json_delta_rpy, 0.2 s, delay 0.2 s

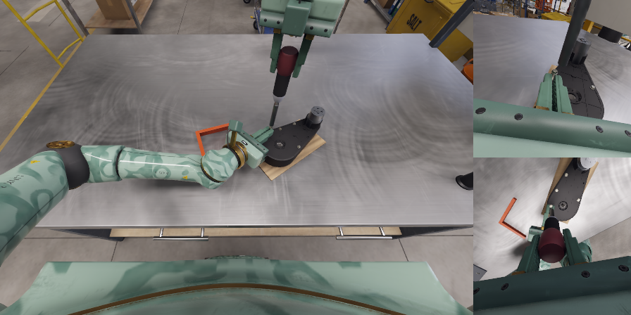R 498 -96 1059, -1 0 -100, -34 -94 0, 34. L 500 -91 851, 69 -70 -20, -71 -70 1, 4. Base. Head 0 60. Camera 164 0 1282, 50 0 -87, 0 -100 0

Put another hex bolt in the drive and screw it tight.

{"right": {"position": {"x": 5.8, "y": -1.1, "z": -4.4}, "grip": 0.22}, "left": {"grip": 0.05}}
